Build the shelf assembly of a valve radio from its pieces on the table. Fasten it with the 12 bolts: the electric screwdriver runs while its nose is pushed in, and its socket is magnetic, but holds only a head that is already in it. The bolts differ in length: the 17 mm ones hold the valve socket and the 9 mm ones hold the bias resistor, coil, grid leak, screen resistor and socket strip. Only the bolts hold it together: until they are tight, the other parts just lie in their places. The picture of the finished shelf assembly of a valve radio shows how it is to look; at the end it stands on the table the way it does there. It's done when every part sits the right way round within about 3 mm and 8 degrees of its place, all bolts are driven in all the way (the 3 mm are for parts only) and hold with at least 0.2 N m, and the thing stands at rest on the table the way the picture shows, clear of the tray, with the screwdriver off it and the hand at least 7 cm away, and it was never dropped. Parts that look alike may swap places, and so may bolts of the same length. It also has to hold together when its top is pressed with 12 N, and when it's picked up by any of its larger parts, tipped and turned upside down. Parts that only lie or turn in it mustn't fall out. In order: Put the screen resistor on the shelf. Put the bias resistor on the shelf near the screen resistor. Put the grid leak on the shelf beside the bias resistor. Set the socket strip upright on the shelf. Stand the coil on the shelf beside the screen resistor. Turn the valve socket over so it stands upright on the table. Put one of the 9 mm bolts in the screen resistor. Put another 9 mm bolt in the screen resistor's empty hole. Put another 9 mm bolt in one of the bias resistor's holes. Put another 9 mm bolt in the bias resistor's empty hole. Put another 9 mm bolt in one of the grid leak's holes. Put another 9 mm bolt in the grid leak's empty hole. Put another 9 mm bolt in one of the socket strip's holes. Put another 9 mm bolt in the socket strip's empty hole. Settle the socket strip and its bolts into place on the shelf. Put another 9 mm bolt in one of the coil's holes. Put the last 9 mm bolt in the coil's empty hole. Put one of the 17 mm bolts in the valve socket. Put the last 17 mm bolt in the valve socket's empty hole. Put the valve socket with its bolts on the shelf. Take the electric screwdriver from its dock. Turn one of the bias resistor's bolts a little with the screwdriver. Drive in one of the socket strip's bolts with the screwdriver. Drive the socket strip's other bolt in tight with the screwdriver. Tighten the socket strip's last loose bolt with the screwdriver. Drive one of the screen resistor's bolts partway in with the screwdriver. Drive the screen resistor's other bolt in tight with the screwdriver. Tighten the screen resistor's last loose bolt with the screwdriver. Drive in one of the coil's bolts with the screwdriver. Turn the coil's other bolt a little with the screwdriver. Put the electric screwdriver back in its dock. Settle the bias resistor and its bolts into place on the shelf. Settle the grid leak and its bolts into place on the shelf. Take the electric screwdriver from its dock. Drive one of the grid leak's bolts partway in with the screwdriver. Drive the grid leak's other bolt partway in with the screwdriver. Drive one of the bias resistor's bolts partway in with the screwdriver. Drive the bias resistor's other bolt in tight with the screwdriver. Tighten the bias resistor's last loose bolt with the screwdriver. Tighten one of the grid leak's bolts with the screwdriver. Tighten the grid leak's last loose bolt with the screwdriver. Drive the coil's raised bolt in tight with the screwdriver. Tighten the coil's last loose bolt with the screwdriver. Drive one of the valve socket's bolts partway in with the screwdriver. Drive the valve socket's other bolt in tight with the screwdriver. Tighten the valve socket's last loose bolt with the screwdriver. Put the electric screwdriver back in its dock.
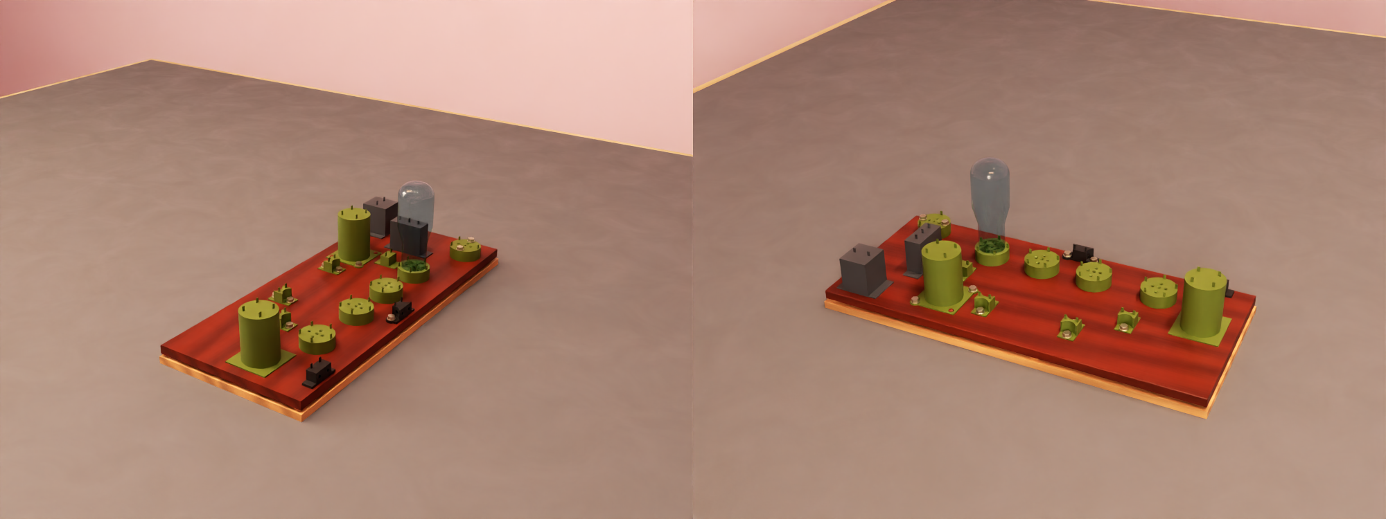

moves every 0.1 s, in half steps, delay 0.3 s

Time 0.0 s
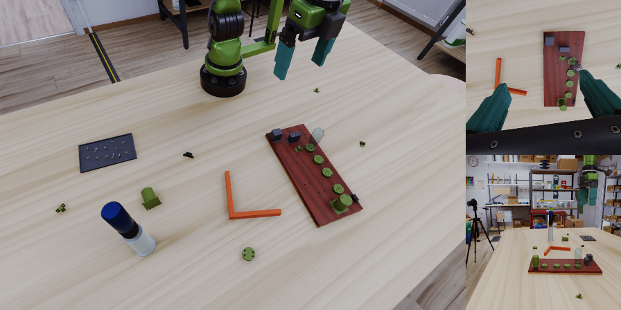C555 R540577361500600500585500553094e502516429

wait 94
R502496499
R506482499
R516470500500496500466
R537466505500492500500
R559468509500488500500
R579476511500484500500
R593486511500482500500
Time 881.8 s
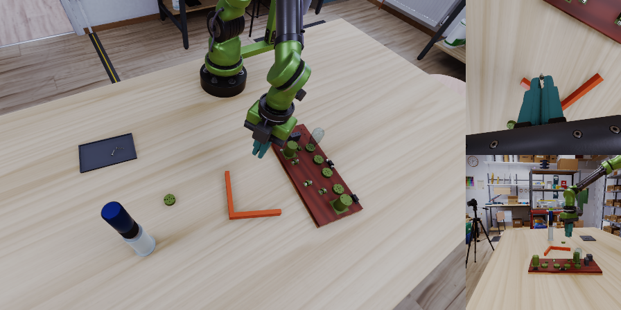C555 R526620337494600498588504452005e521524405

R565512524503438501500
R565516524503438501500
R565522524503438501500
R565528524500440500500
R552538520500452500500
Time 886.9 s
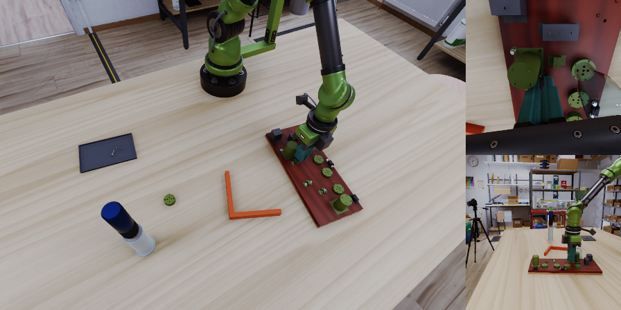C555 R558641349496600496584505553005e532531401

hold
hold
hold
R500500500500500500505
hold
hold
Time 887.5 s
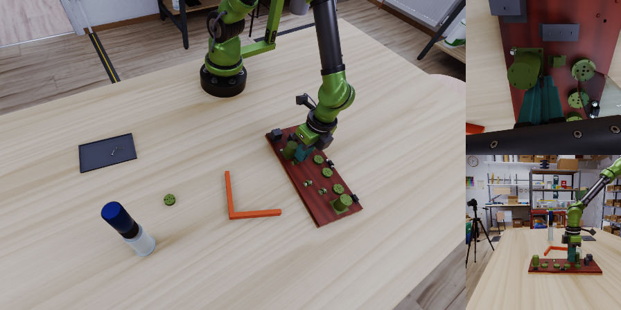C555 R558641349496600496584505553005e532531401

hold
hold
hold
hold
hold
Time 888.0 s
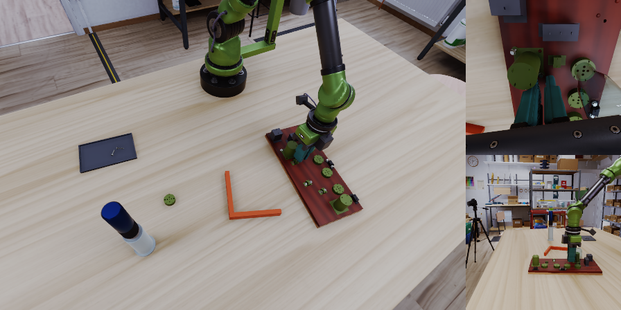C555 R558641349496600496584505553010e532531401

R500496500
hold
R500496500
R500494500
R500488500
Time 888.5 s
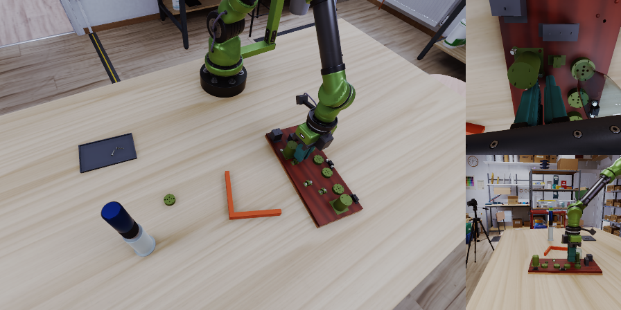C555 R558640349496600496584505553010e531531401

R500490500
hold
hold
hold
Re489498492
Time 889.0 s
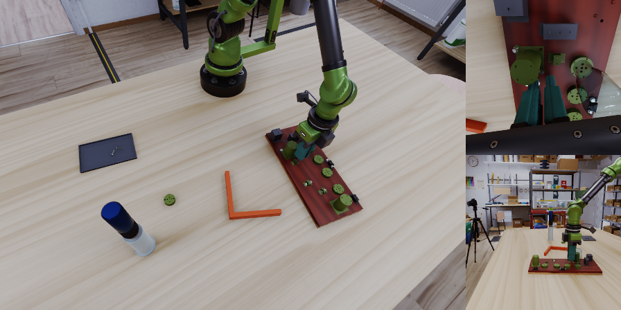C555 R558638349496600496584505554010e531530402

hold
hold
hold
hold
hold
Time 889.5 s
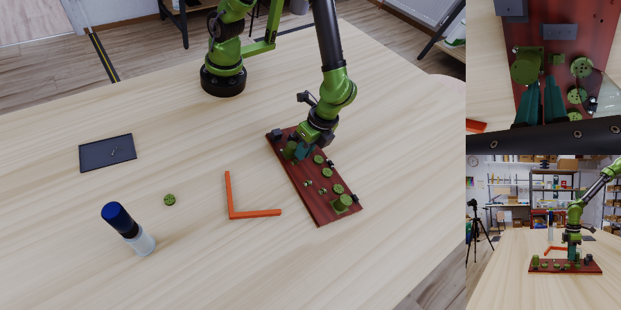C555 R558638349496600496584505553010e529530401

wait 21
R500498500
R500488500
R497476499
R490466494500508500500
R479458486500520500516
R462462477503534501500
